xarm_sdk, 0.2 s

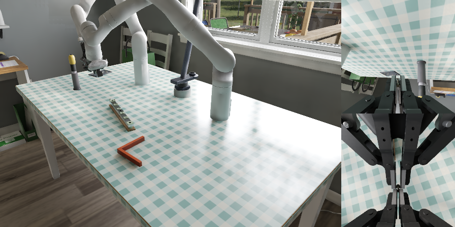R 394 -280 940, 4 48 -88, 94 -31 -12, 2. L 408 -239 941, -29 -63 -72, 95 -29 -13, 6. Camera 981 1032 1339, -59 -68 -44, -76 65 -1
right.set_servo_cartesian([394.2, -280.4, 940.1, -172.2, -27.5, 68.4])
right.set_gripper_position(18)
left.set_servo_cartesian([407.5, -238.6, 940.6, -170.1, 43.0, 79.5])
left.set_gripper_position(60)

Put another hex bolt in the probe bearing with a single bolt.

right.set_servo_cartesian([394.2, -280.5, 940.1, -172.2, -27.5, 68.4])
right.set_gripper_position(168)
left.set_servo_cartesian([407.3, -238.5, 940.8, -170.1, 43.0, 79.5])
left.set_gripper_position(0)
